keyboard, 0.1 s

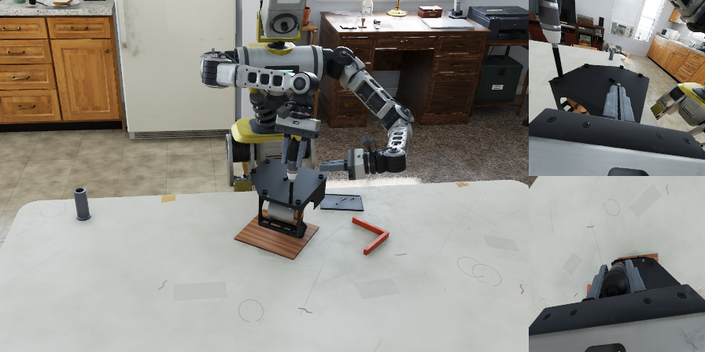R 95 709 1330, -12 94 -31, -92 1 39, 30. L 200 795 1462, -97 20 13, 14 0 99, 2. Base. Camera 1037, 1 49 87, 100 -3 0

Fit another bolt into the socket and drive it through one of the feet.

R> x30 L> x1
